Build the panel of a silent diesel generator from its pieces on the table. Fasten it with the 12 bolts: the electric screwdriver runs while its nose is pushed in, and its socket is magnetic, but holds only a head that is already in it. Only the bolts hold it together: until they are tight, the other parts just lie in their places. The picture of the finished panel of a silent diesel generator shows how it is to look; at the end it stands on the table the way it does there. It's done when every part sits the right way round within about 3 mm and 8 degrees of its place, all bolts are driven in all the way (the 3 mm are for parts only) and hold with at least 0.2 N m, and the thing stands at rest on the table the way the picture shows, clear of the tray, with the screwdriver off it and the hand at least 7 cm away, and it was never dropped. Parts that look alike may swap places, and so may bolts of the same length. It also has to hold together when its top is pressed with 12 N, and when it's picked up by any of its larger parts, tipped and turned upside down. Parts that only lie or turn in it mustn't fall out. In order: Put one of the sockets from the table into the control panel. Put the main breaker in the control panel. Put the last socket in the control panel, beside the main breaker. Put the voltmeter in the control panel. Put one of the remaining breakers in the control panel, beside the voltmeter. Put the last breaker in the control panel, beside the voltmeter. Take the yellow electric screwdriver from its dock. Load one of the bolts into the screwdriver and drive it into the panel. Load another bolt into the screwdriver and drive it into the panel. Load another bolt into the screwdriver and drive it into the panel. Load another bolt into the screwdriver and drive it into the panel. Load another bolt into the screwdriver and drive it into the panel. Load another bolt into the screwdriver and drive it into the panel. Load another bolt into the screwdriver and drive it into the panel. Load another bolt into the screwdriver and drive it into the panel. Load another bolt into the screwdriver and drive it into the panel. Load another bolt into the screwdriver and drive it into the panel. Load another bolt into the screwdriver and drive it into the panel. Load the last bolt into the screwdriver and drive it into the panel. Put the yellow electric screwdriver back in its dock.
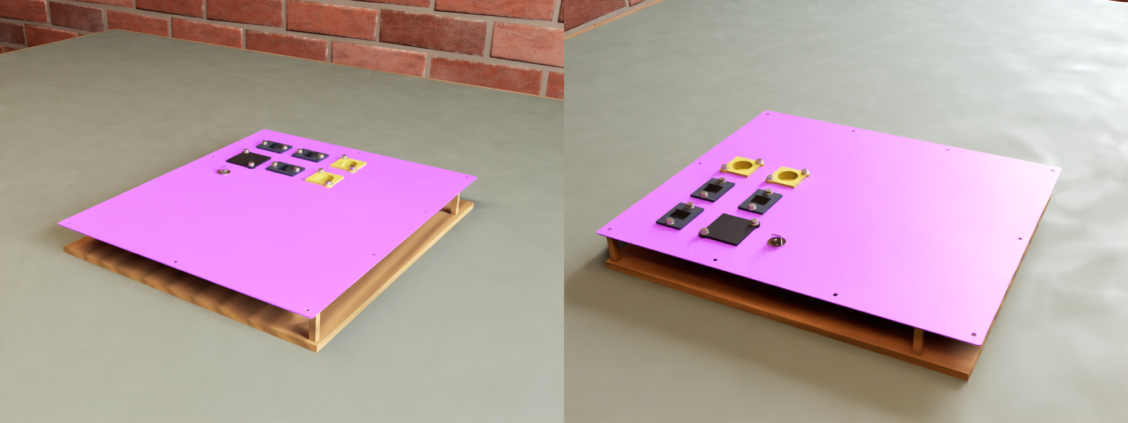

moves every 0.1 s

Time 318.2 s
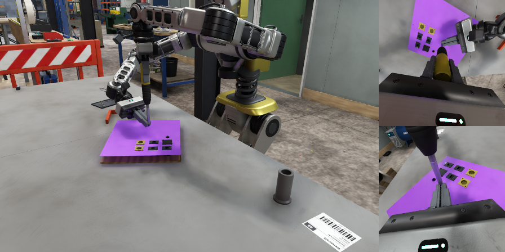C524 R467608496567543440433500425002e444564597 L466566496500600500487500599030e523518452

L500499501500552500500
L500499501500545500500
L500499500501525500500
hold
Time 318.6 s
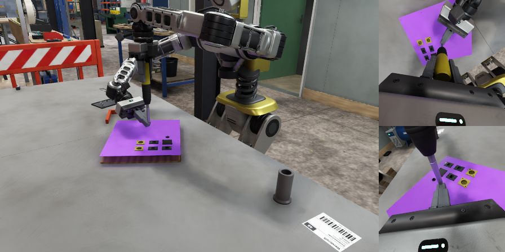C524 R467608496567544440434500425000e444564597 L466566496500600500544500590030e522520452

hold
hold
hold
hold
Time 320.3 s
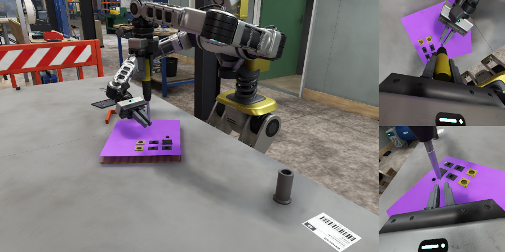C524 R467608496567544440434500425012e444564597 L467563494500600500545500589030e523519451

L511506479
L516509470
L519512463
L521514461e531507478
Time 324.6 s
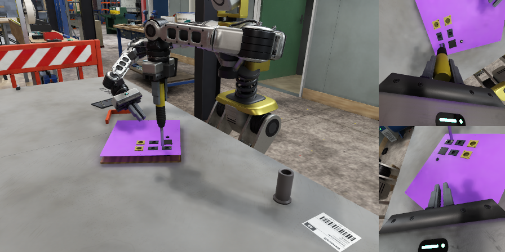C524 R457609516562559448427518434008e442554611 L481577468500600500545500589030e545527435

R479502548519507502500
R478503549518508502500 L499499501
R477505550517508503500
R477505549517508504500e506483524 L500500501
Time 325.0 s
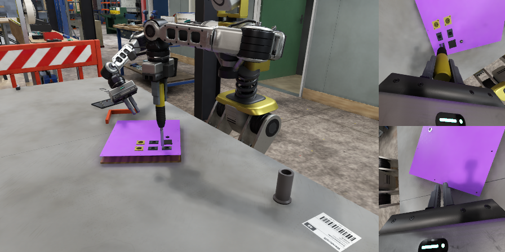C524 R448610537554573459420531449008e444546623 L481577469501600500545500589030e544527435

R477504548518509504500 L502499501
R476503549517510504500 L501499499
R475503550516510505500
R476503551516510505500 L501499499
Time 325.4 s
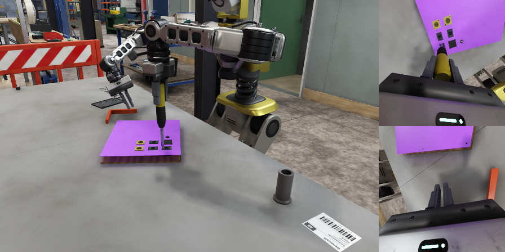C524 R439612555546584470413536467008e448541633 L481577468500600500545500589030e545528435

R476501551516511506500 L502499500
R476502552516511506500e512491519 L501499501
R476502551515511507500 L499499501
R475502549514511508500 L499501500
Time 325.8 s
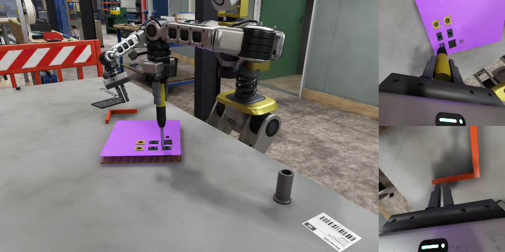C524 R428613580533593485406532493008e453538641 L481577468500600500545500589030e545527435

R475501548514512508500
R476500548514512508500 L500500500
R477500549513512509500
R476501550512512510500
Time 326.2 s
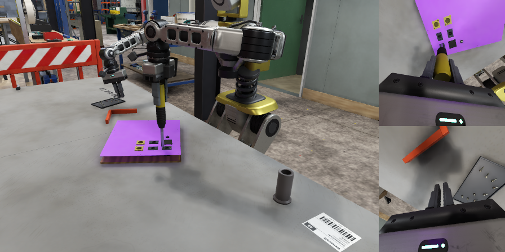C524 R418613601520598500403520515008e458538647 L481577468500600500545500589030e545528435

R477503548511512510500
R479506542510511509500
R483508534509509507500
R488510524506506505500
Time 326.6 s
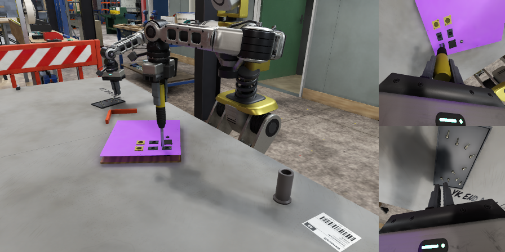C524 R410615617509599511405506531008e461538650 L481577468500600500545500589030e545528435

R493511515503503504500
R497511507
R500508502501501501500
hold
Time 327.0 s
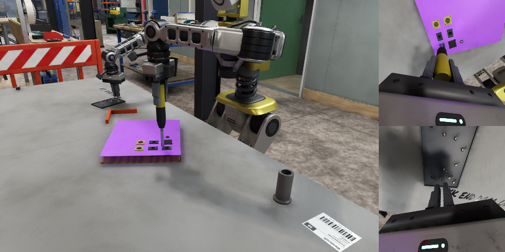C524 R407619623506599515407500536008e461539650 L481577468500600500545500589030e545528435

R500501499500500500500
hold
hold
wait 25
R500501500 L500501500
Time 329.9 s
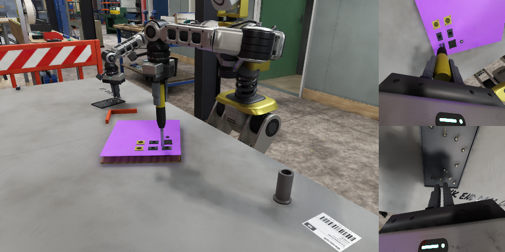C524 R407620623506599515407500536008e461539650 L481577468500600500545500589030e545528435

R500503500500501500500 L500504500
R500506501 L500505500
R500508501500502500500 L500505500
R500509500 L500506500
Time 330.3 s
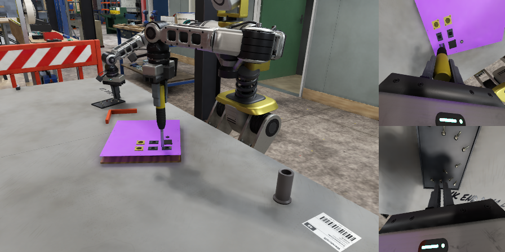C524 R407622623506599515407500538008e461539649 L481578468500600500545500589030e545528435

R500509499500501500500
R500506500
R499503500
R499501499
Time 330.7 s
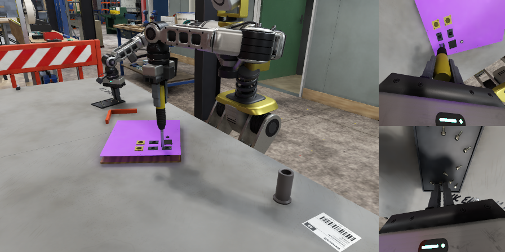C524 R407625623506599515408500538008e460540649 L481579468500600500545500589030e545528435

L500504501
hold
R500500500500500500492
L500504500
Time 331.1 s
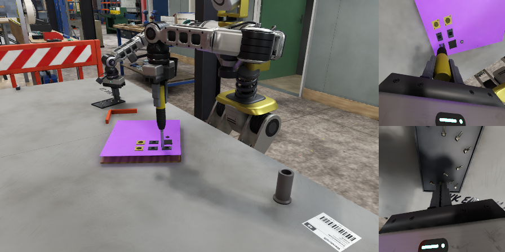C524 R407625623506599515408500538002e460540648 L481579469500600500545500589030e545528435

L501505500
hold
hold
L500504500
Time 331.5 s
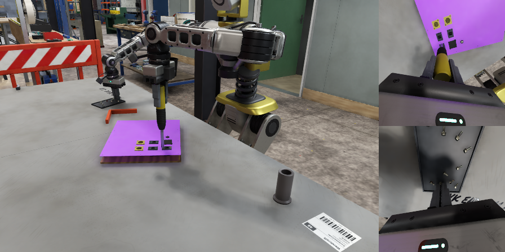C524 R407625623506599515408500538002e460540649 L481579469500600500545500589030e545528435

R500499500
R500494500
R500487498
R501479496499500499500 L500505500
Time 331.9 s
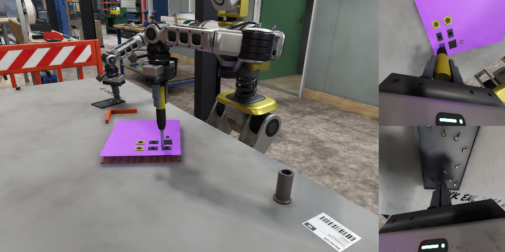C524 R407621623506599515408500538002e461539649 L481579469500600500545500589030e545528435

R505476491497499498500
R511478481495497496500
R517485471493494494500
R524492460490493492500
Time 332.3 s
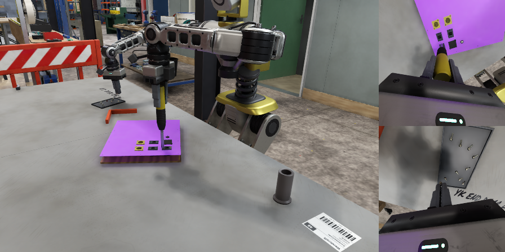C524 R413613613512599507406509532002e462538651 L481579468500600500545500589030e545528435

R529497454487492491500
R531499451486492491500
R530499450486492492500e494498494
R530499450485492493500
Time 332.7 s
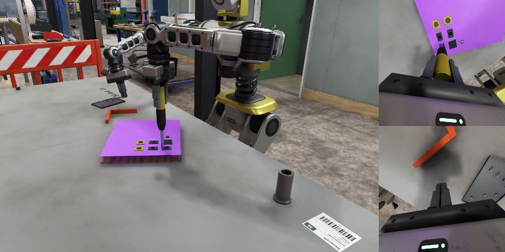C524 R426612592523597489405525517002e460538649 L481579469500600500545500589030e545528435

R530499450485492493500 L500505500
R530499450484492493500
R529499450484492494500e490501488
R530500450484492494500 Le500504500
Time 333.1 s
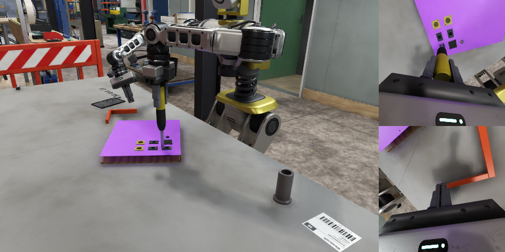C524 R438611571534589471407536499002e457539645 L481579468500600500545500589030e545528435

R531500450484493495500e488503485 L500505500
R530500451484493495500
R528497450483494496500
R529499451483494496500
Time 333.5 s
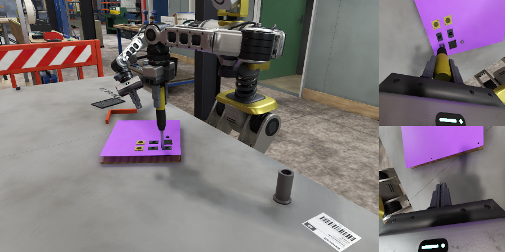C524 R451611550544578455410539481002e451541638 L481580468500600500545500589030e545528435

R530497451482494496500e488510480
R529497450482494497500
R528497449482495498500
R530495450482496498500 L500505500500501500500
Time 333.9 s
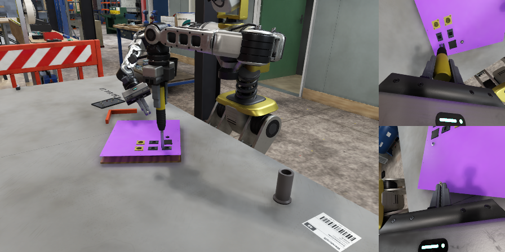C524 R463610528551563441414536463002e446547628 L481579468500600500545500589030e545529435

R531496451482496498500
R531496451482496498500 L500505500
R528497452482497498500
R524498457484498499500
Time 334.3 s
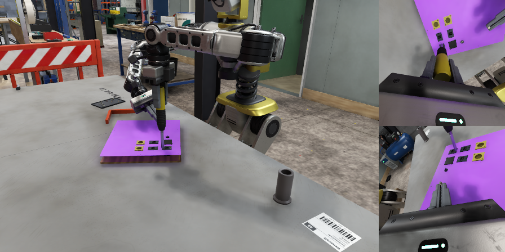C524 R475608510556547432417528451002e444558616 L481580468500600500546500589030e545529435

R519498465487499500500
R513498476491500500500
R507499486495500500500
R502500494498500500500
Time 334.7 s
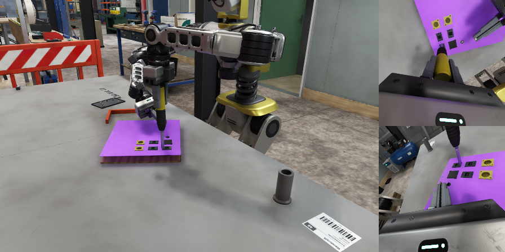C524 R481607499557536426418521447002e445566609 L481580469500600500546500589030e545529435

R500501498499500500500
hold
R500500500
hold
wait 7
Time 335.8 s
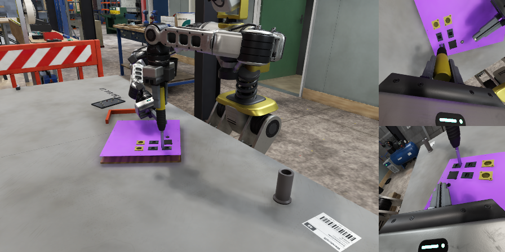C524 R481607499557536426418521447002e446566609 L481580469500600500546500589030e545529435

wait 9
L500504500
L500501500
L500497500
L500494500
L500492500
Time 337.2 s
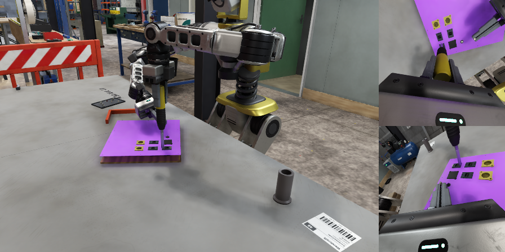C524 R481607499557536426418521447002e446567609 L481579468500600500546500589030e545529435

L501488501
L501487504e499491501
L500485510
L500482519
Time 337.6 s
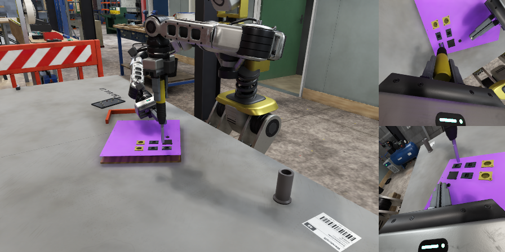C524 R481607499557536426418521447002e446566608 L481574469500600500546500589030e544526436

L501480531
L501478540
L502479545
L503482544
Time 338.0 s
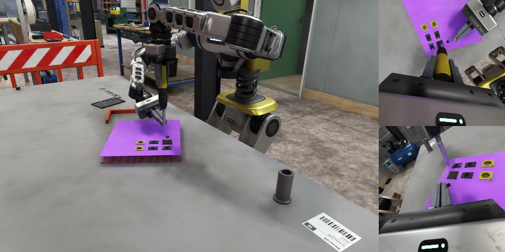C524 R481607499557536426418521447002e446566608 L482565486500600500546500589030e537521440

L503488537
L502493527
L501498515
L500500507
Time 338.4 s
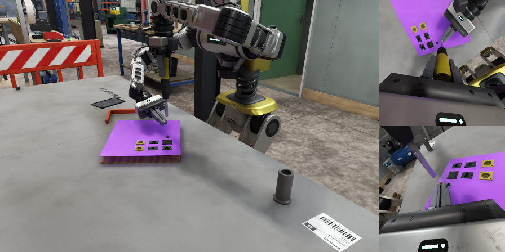C524 R481607499557536426418521447002e446566608 L483562498500600500546500589030e531518445

hold
hold
hold
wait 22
L497501501
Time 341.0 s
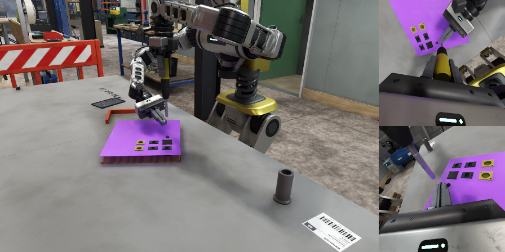C524 R481607499557536426418521447002e446566608 L483562498500600500546500589030e531518445

L494503501
L493504501
L494504501
L497504501
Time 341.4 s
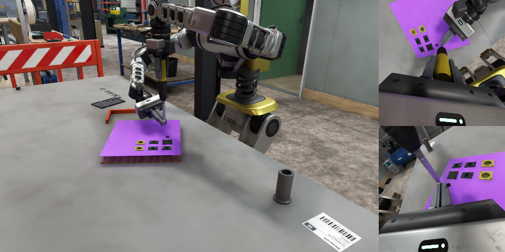C524 R481607499557536426418521447002e446566608 L480564499500600500546500589030e529519446

L499504501
L500503501
L500502500
L499501500
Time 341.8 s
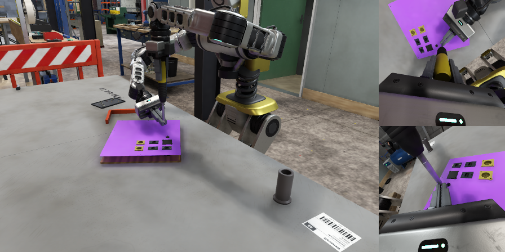C524 R481608499557536426418521447002e446566608 L480565499500600500546500589030e529519446

L499501500
L499501500
L499501499
R500498499498500504500
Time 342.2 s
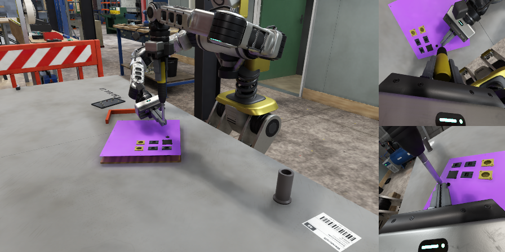C524 R481608499557536426418521447002e446566608 L480566499501600500546500589030e528520447

R499498499495500510500
R499498499494500513500
R499498500494500513500 L501501501
R499498500496499508500 L501500501
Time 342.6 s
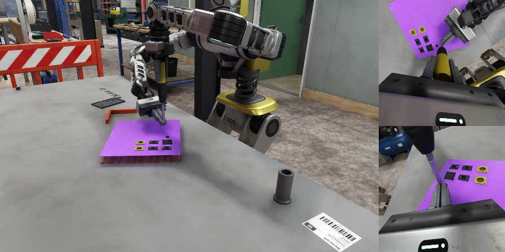C524 R481608499550541423416501446002e445563609 L480566499501600500546500589030e528520447

L501500500500499501500
R500499500499500500500 L500500500500483501500e503494500
L500500500500462500500
L500500500500450500500
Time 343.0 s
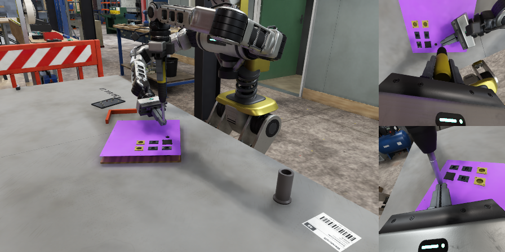C524 R481608499550541423416500446002e445563609 L480565499500600500521500598030e529517447

L500500499500448500500
L500500499500448500500
L501500498500451500500
L501500499500482500500
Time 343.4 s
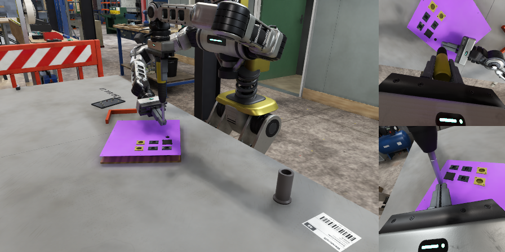C524 R480608499549541423416500446002e445563609 L480565498500600500445500583030e530514447

R500499500 L501500500500522500500
L500501501500546500500
L500501502500552500500e497507500
L500501502500553500500
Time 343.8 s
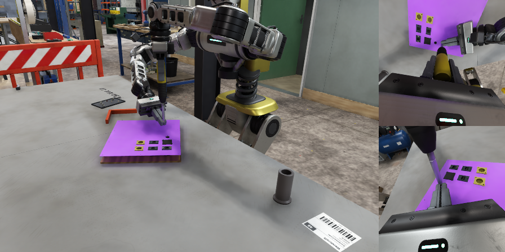C524 R480608499549541423416500446002e445563609 L480565499500600500506500600030e530517447

L500500501500551500500
L500500501500535500500
L500500500500515500500
hold
